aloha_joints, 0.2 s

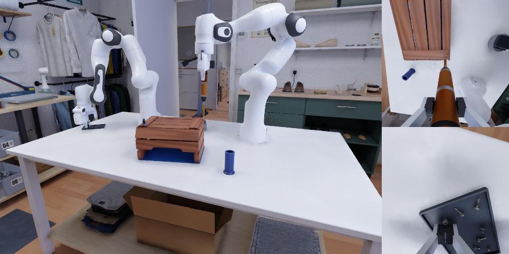R joints -84 24 15 147 -31 12 -143, 253 -741 22, 0 0 -100, -97 -23 0, 2. L joints 47 -43 -4 151 -2 71 -31, 297 135 375, 1 -2 -100, -97 -23 0, 31. Camera 1372 523 468, -88 -38 -29, -39 92 -1
[0.828, -0.752, -0.062, 2.638, -0.036, 1.236, -0.545, 0.39, -1.464, 0.415, 0.256, 2.564, -0.533, 0.203, -2.502, 0.02]

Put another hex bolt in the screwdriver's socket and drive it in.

[0.845, -0.751, -0.077, 2.628, -0.046, 1.244, -0.537, 0.00, -1.379, 0.374, 0.222, 2.583, -0.529, 0.185, -2.372, 0.04]
